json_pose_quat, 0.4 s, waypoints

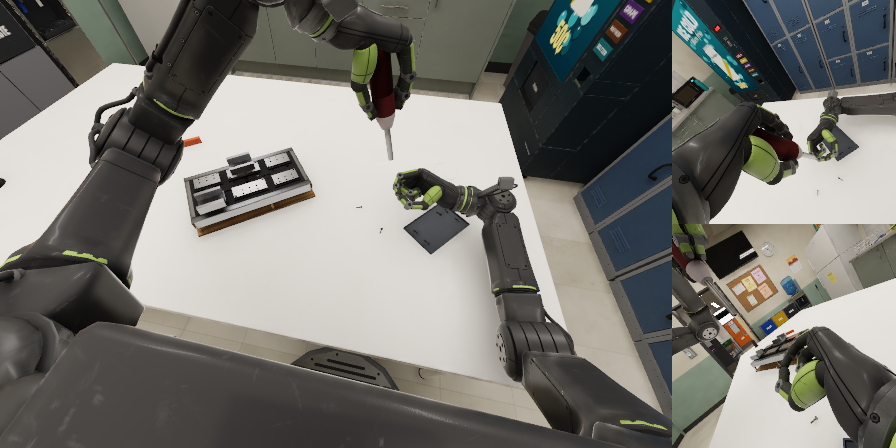R 477 -38 124, -56 81 -16, 77 59 26, 0, tips 18 41 106, 20 53 107, 7 46 63, -10 43 56, -22 42 51. L 469 15 342, 4 -23 -97, -63 75 -21, 26, tips 15 -22 124, 23 -63 125, 6 -64 125, -10 -43 56, -22 -42 51. Base. Head 12 56. Camera 93 15 558, 55 12 -83, 21 -98 0
{"right": {"position": [0.477, -0.038, 0.124], "rotation": [0.528, -0.260, -0.717, -0.374], "gripper": 0.000, "thumb": [0.018, 0.041, 0.106], "index": [0.020, 0.053, 0.107], "middle": [0.007, 0.046, 0.063], "ring": [-0.010, 0.043, 0.056], "little": [-0.022, 0.042, 0.051]}, "left": {"position": [0.469, 0.015, 0.342], "rotation": [0.021, 0.336, -0.934, 0.118], "gripper": 0.026, "thumb": [0.015, -0.022, 0.124], "index": [0.023, -0.063, 0.125], "middle": [0.006, -0.064, 0.125], "ring": [-0.010, -0.043, 0.056], "little": [-0.022, -0.042, 0.051]}, "base": [0.000, 0.000, 0.000], "head": [0.207, 0.971]}

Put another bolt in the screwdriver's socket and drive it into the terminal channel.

{"right": {"position": [0.472, -0.014, 0.137], "rotation": [0.632, -0.287, -0.617, -0.369], "thumb": [0.019, 0.044, 0.104], "index": [0.020, 0.048, 0.104], "ring": [-0.011, 0.042, 0.056]}, "left": {"position": [0.469, 0.016, 0.342], "gripper": 0.011, "thumb": [0.015, -0.036, 0.121], "index": [0.022, -0.054, 0.122], "middle": [0.007, -0.057, 0.122], "little": [-0.021, -0.042, 0.051]}}
